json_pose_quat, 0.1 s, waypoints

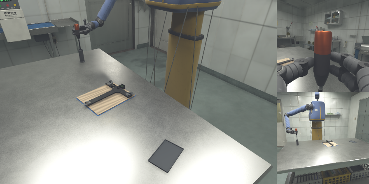R 601 -506 259, 72 69 5, 69 -72 0, 29, tips 0 -28 176, 15 23 178, -15 23 178. Base. Camera 1057 1067 669, -47 -70 -54, -83 56 0
{"arm": {"position": [0.601, -0.506, 0.259], "rotation": [0.271, -0.640, -0.258, -0.671], "gripper": 0.029, "thumb": [0.000, -0.028, 0.176], "index": [0.015, 0.023, 0.178], "middle": [-0.015, 0.023, 0.178]}, "base": [0.000, 0.000, 0.000]}

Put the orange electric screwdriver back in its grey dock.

{"arm": {"position": [0.601, -0.507, 0.241], "rotation": [0.276, -0.640, -0.258, -0.669], "gripper": 0.015, "thumb": [0.000, -0.010, 0.169], "index": [0.015, 0.008, 0.173], "middle": [-0.015, 0.007, 0.172]}, "base": [0.000, 0.001, 0.000]}
